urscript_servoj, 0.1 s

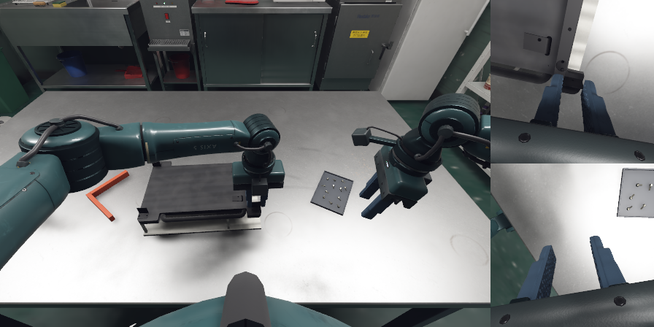R joints 66 65 -67 119 -94 86 -24, 400 -249 943, 5 16 -99, 97 -26 1, 40. L joints 79 7 -95 76 -99 81 75, 470 -27 855, 0 0 -100, 7 -100 0, 23. Torso joints 401. Base. Head 0 44. Camera 111 0 1333, 72 0 -69, 0 -100 0
servoj([1.1548, 1.1402, -1.1773, 2.0734, -1.6459, 1.5021, -0.4133]) # right
rq_move(162) # right
servoj([1.3746, 0.1174, -1.6621, 1.3274, -1.7313, 1.4178, 1.3048]) # left
rq_move(203) # left
set_torso([0.401])
set_base([0.000, 0.000, 0.0000])
set_head([0.0011, 0.7668])

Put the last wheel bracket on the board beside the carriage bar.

rq_move(168) # left
set_base([0.000, 0.000, -0.0001])
